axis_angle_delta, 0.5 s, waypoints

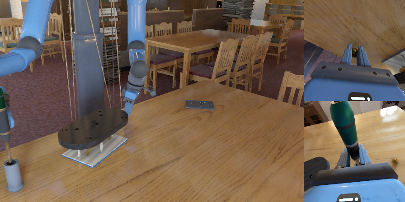R 702 -436 215, 85 30 -43, 34 -94 0, 30. L 390 45 32, -15 -20 -97, 80 -60 1, 20. Base. Camera 1478 -372 573, -83 41 -38, 43 90 3

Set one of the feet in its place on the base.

right position: -0.1 0.3 -5.9; rotation: -0.64 0.14 0.75 0.6; gripper: 0.0
left position: 2.3 -1.5 3.7; rotation: -0.41 0.43 0.81 24.5; gripper: 0.0
base: 0.0 0.0 0.0
